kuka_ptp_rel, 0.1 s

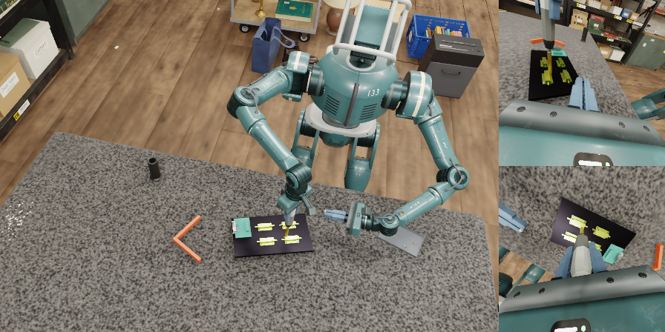R joints 108 26 -113 83 -72 78 -5, 523 -131 185, 0 0 -100, 83 -56 0, 27. L joints 48 37 -69 88 -41 49 -90, 440 -4 105, -10 -97 -20, -99 10 0, 2. Torso joints 350. Base. Camera 1270 -137 1359, -61 -12 -79, -23 97 3

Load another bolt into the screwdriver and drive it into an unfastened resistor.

R: GRIP(0.2)
L: PTP_REL {A1 0.07, A2 -0.07, A3 -0.08, A4 0.20, A5 -0.11, A6 -0.23, A7 0.21}
L: GRIP(2.9)
